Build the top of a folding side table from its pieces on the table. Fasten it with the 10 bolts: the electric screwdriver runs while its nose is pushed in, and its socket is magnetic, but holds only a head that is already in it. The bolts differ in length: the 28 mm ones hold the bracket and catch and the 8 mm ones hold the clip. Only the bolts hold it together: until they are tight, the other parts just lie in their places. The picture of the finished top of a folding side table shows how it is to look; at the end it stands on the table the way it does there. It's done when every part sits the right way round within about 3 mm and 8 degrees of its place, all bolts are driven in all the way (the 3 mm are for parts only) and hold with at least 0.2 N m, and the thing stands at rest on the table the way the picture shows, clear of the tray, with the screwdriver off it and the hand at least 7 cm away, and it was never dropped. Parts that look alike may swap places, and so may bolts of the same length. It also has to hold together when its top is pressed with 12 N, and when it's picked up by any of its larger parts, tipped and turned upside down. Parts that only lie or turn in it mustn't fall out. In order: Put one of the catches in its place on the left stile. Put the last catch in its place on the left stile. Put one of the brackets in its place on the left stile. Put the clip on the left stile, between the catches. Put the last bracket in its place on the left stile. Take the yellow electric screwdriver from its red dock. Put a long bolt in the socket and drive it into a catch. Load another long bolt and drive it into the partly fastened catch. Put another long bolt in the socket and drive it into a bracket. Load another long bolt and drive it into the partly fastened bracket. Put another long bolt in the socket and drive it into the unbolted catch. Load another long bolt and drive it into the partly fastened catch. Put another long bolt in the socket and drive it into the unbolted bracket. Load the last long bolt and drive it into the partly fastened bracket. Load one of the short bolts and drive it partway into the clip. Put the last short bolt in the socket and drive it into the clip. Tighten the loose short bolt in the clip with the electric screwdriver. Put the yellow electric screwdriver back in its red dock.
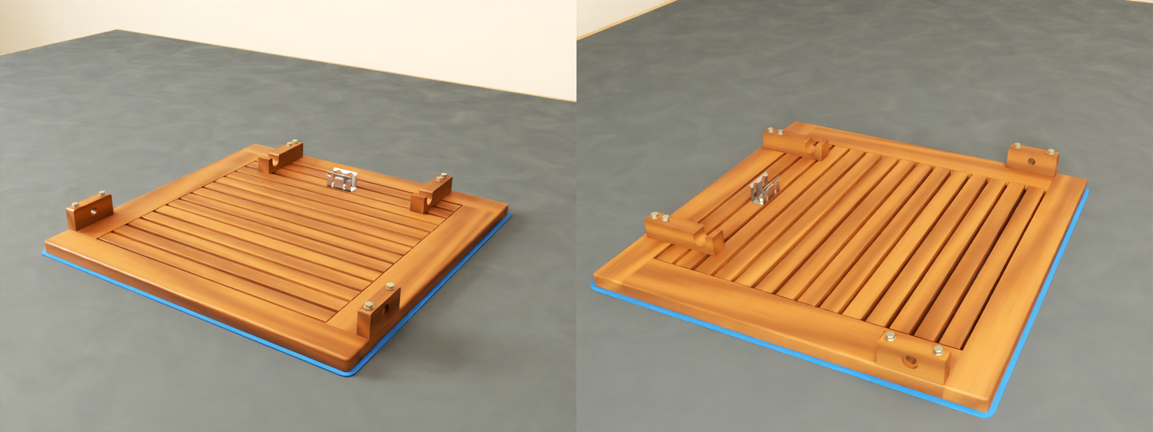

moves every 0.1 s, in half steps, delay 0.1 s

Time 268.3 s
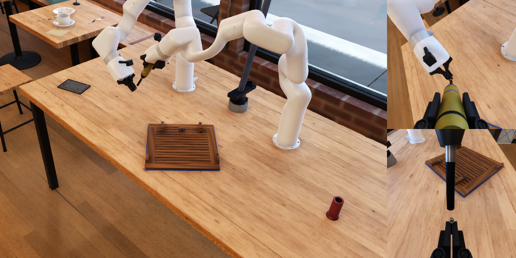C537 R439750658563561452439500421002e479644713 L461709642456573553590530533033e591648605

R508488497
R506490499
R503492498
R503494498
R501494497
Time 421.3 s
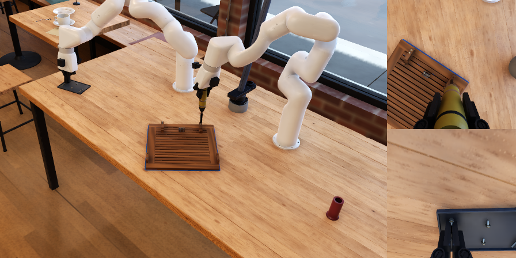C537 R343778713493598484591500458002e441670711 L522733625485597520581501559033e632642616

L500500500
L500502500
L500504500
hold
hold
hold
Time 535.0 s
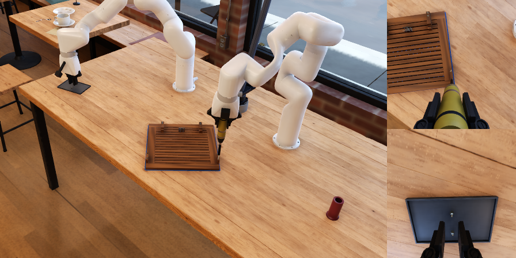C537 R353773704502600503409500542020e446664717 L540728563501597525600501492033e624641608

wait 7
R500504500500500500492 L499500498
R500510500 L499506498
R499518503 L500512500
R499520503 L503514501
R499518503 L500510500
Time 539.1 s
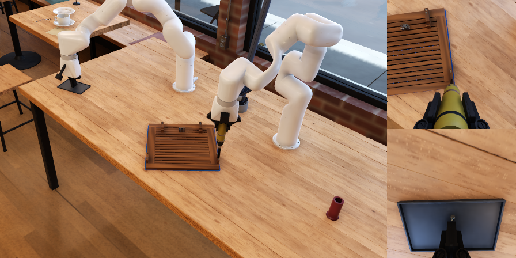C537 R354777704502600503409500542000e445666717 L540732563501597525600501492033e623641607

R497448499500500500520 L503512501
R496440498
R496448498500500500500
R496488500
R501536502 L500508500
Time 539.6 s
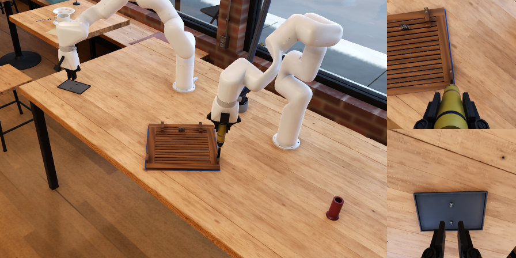C537 R353765704501600503409499542020e449661717 L540733563500597525600501492033e623641607

R507554503
R501534502 L503510501
R496512500
hold
L501508502
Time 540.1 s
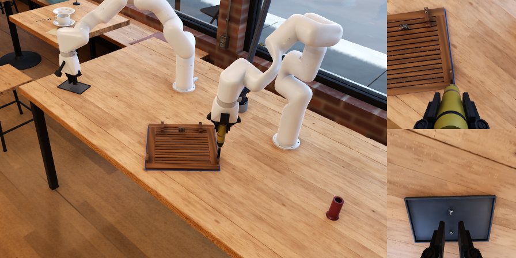C537 R353773704502600503409500542020e446664717 L540733563501597525600501492033e622641607

hold
hold
hold
hold
hold
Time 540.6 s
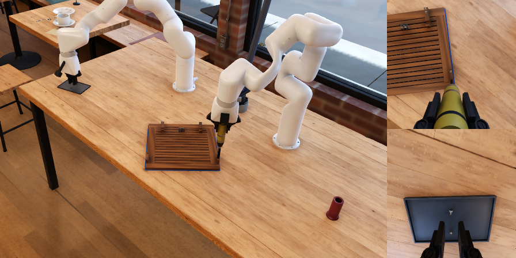C537 R353773704501600503409500542020e446664717 L540733563501597525600501492033e622641607

hold
L502510499
hold
hold
L501508502
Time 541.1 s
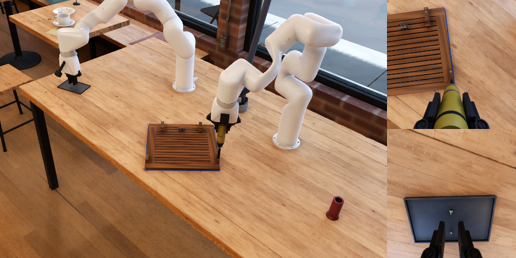C537 R353773704502600503409500542020e446664717 L540734563501597525600501492033e622641606

hold
hold
hold
hold
hold
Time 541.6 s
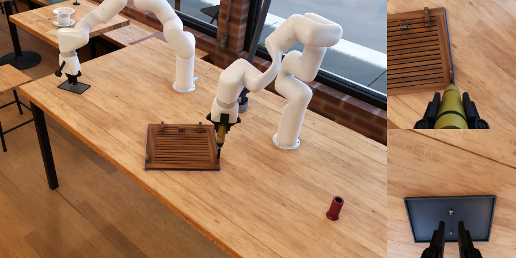C537 R353773704502600503409500542020e446664717 L540734563501597525600501492033e622641606

L501510502
hold
hold
hold
hold
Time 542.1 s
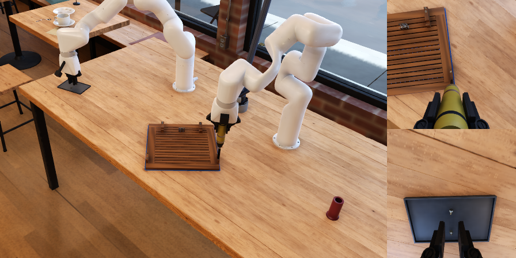C537 R353773704502600503409500542020e446664717 L540734563501597525600501492033e622641606

hold
hold
L503510501
hold
hold
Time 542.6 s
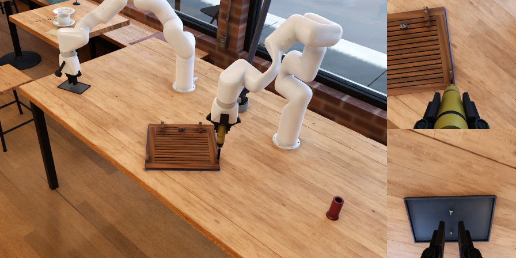C537 R353773704502600503409500542020e446664717 L540734563501597525600501492033e622641606

hold
hold
hold
hold
hold
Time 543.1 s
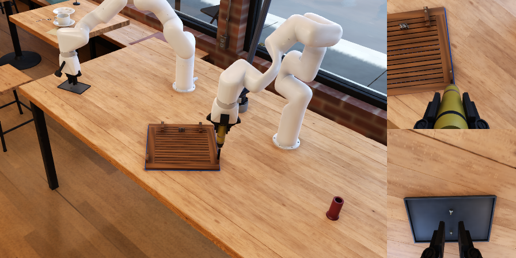C537 R353773704502600503409500542020e446664717 L540734563501597525600501492033e622641606

L501510502
hold
hold
hold
L503510501
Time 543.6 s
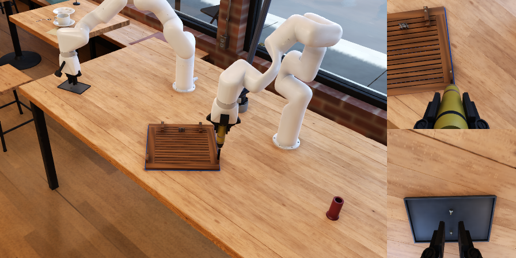C537 R353773704502600503409500542020e446664717 L540735563501597525600501492033e622641606

L501510502
hold
hold
hold
hold
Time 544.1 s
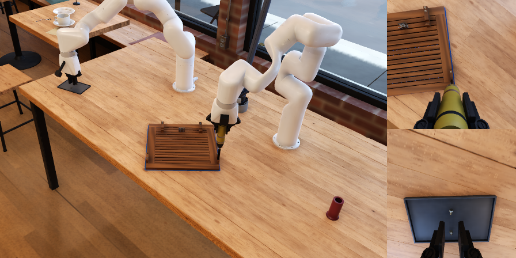C537 R353773704502600503409500542020e446664717 L540735563501597525600501492033e622641606

hold
hold
hold
hold
hold
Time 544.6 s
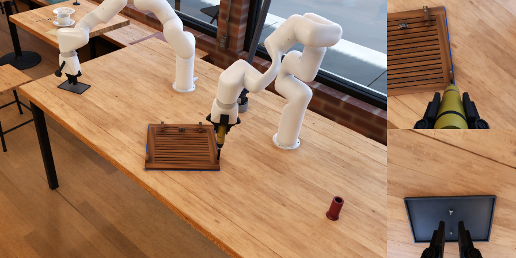C537 R353773704502600503409500542020e446664717 L540735563501597525600501492033e622641606

hold
hold
hold
hold
hold
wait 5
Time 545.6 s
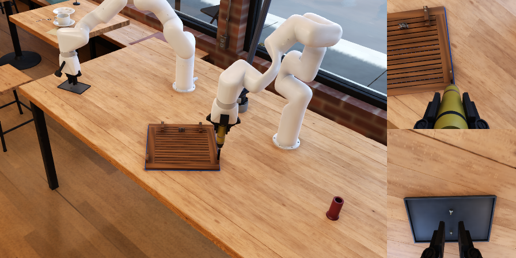C537 R353773704502600503409500542020e446664717 L540735563501597525600501492033e622641606

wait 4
L501502502
L500494500
L500488500
L498488501
L498480501
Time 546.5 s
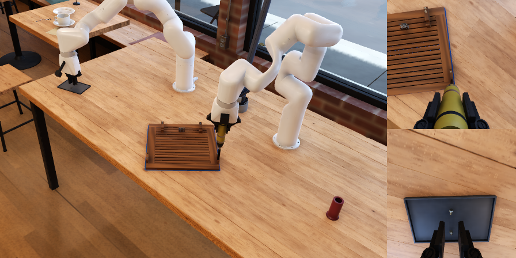C537 R353773704502600503409500542020e446664717 L540734563500597525600502492033e622641607

L498476501
L500478500
L499480498
L499484498
hold
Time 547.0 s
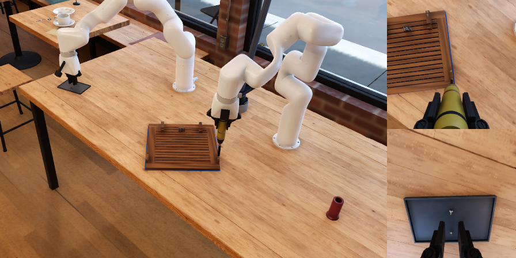C537 R353773704502600503409500542020e446664717 L540729563501597525600501492033e623641607

hold
hold
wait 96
R500502500500500500492
R501504497500504500500
R501508497500508500500
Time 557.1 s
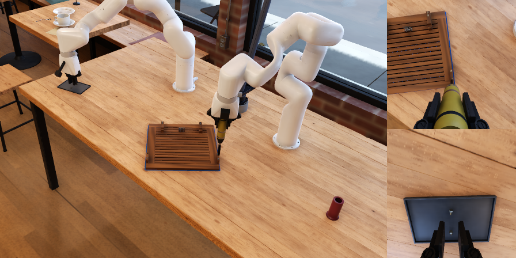C537 R353773704501600503409500542019e446664717 L540729563501597525600501492033e624641607

R501512494500512500500
R501516497500512500500
R500516496500508500500
R499514498500504500500
R500512500
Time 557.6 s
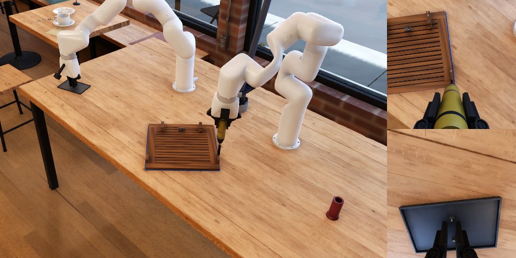C537 R353777703502600503413500550012e445666716 L540729563501597525600501492033e624641607

R500510500
R501506502
R500504500500500500494
R501504502500500500494
R500504500500500500494
hold
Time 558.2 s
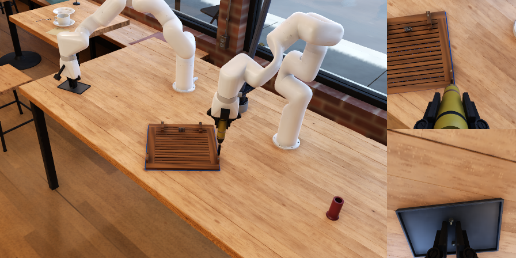C537 R353778703502600503413500550012e444666716 L540729563501597525600501492033e624641607

R502504499500502500493
R503502501
hold
hold
hold
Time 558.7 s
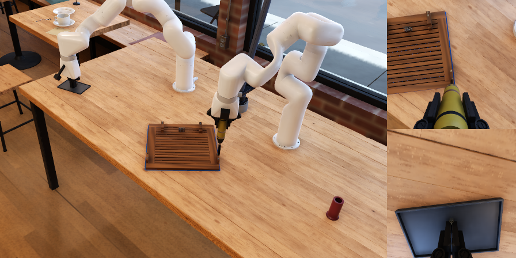C537 R353778703501600503414500550001e444666716 L540729563501597525600501492033e624641607

hold
hold
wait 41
R500492500 L500488500
R500480500 L498474501
R502454496500496500500 L484458512502498503500
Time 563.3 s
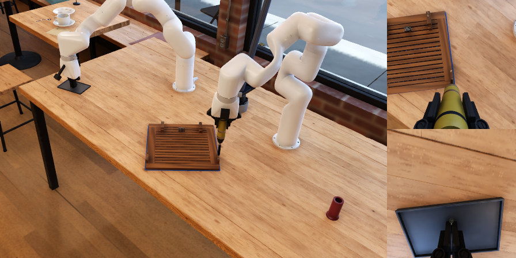C537 R353778703502600503414500550001e444666716 L540728563501597525600501492033e624641607

R510434489499492498500 L465454527507496507500
R530428477494482494500 L441462546510492513500
R555438464491470489500 L424472556512490516500
R572450449488462488500 L416480566515490517500
R577456438485456488500 L414478567515488517500
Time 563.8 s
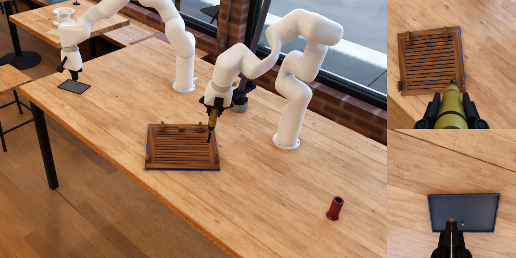C537 R360764699505600500408505539001e452658717 L529719572492595531600509498033e623641608

R581462441485454488500 L411480569516488518500
R580462443484454489500 L410480567516488518500
R580464439481454488500 L412482566516488518500
R585468436479454489500 L409484570518488517500
R587474435478454490500 L413488568518490517500
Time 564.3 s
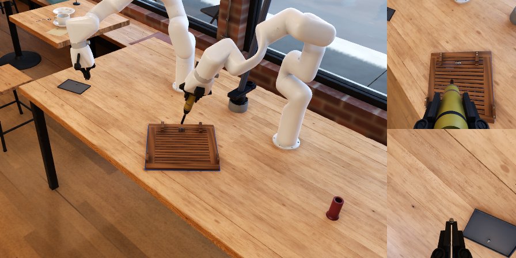C537 R380753684516598490401516498001e465650717 L506714589474587542597523510033e618641606

R587480432479456492500 L415488564518490517500
R588486436477456493500 L411488565518488517500
R589490435475454494500 L407486570518488517500
R587494439474456495500 L408488568518490517500
R586500437475458497500 L411486565519490519500
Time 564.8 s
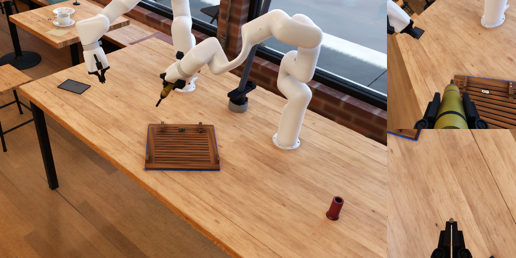C537 R403748667528594480412517456001e476645715 L483712608459575552591534523033e607642604

R586502437473460498500 L412490564519490516500
R582504442476464499500 L419492562518492515500
R566504455478470499500 L432504549515494512500e451518504
R553504460481474500500 L447516540508496509500
R534504475487484498500 L464522525503496505500
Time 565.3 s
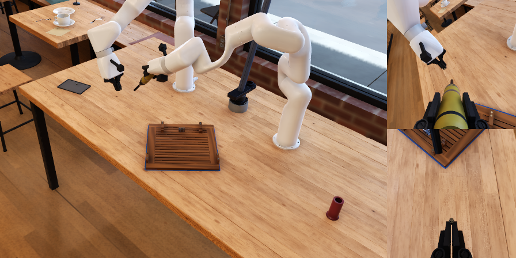C537 R424748652538588471433505426001e484643713 L462710623447560560585540535033e594646603

R520500483493490500500 L478520514
R509498492 L490512506
hold
R500500500499500498500
hold
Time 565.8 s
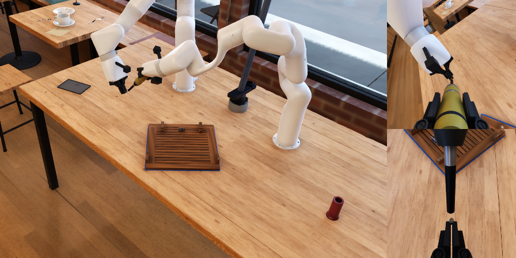C537 R429749648540586469439500420001e485643712 L457714628445558560583541537033e589649603

hold
R498500501
L500500500501500502500
hold
hold
hold
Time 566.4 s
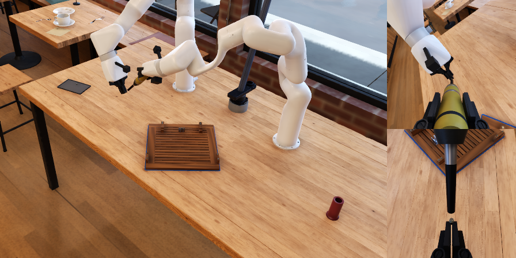C537 R429749648541586469439500420001e484643712 L457715628445558560583541537033e589649603

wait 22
R504498500493508504500
R507494500484520508500
R507494500477528509500
R505498504476528510500
R507498503475528513500e567498491
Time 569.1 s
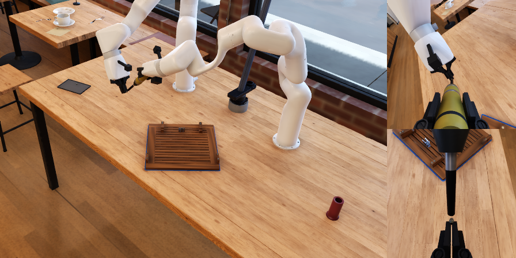C537 R430748648534584457431491428001e492641712 L457715628445558560583541537033e589649603

R506496501475530513500
R508494497477528512500
R507494500480524510500
R506492499487514506500
R506494499
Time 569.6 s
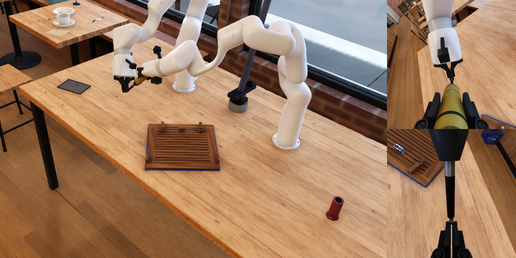C537 R432747648512575435418470450001e508642711 L457715628445558560583541537033e589649603

R504494495498502501500
R504496495
R505498497
R503496498
hold
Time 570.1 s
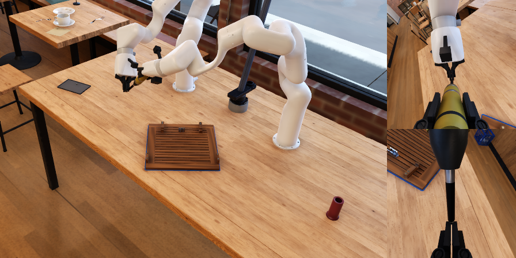C537 R433746647509574433417468454001e512642711 L457714627445558560583541537033e589649603

hold
hold
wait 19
R502500499500500500514
R502500499500500500508
L500498500
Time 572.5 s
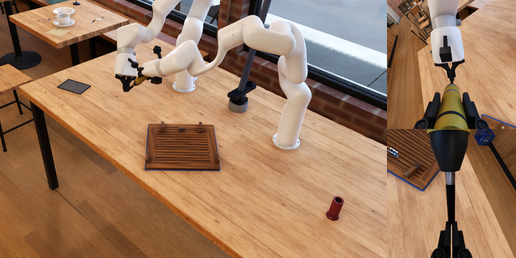C537 R433745647509574433417468454001e512642711 L457714627445558560583541537033e589649603

hold
hold
hold
R498496504
R497488511
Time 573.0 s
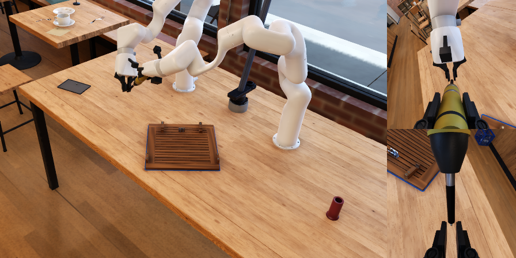C537 R433745647509574433417468454014e513642711 L457714628445558560583541537033e589649603

R491476524502500499500 L502496496
R482464544505502497500 L507488493
R461462559510508494506 L513484490496504505500
R436476568519514488500 L515486491486512511500
R417496570530520484500 L516498492476520517500
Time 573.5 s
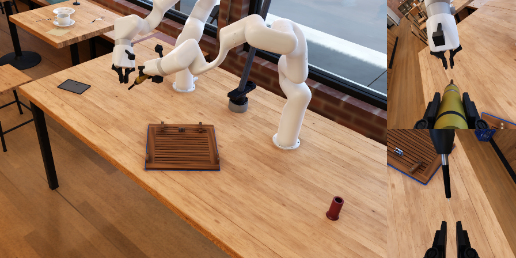C537 R427738657509577437415473455016e516643711 L458712626445558560583544534033e591648603

R405506571534524483500 L517502494467528523500
R403510567537526484500 L516502495464532525500
R403514567538528486500 L516504495462534526500
R406518565538528489500 L516506495464534525500
R407524570537530491500 L516502495464534525500
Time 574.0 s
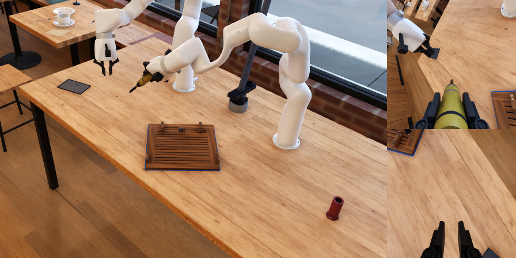C537 R404740675509591461404497471020e497641713 L463714625447565555575565496033e594646604

R412530566537530491500 L518504496465534524500
R411534565536532494500 L518506496465536524500
R411538565537532496500e409530528 L516502495465536524500
R409544566537532498500 L516502495464536522500
R409546561538530500500 L517504497463538520500
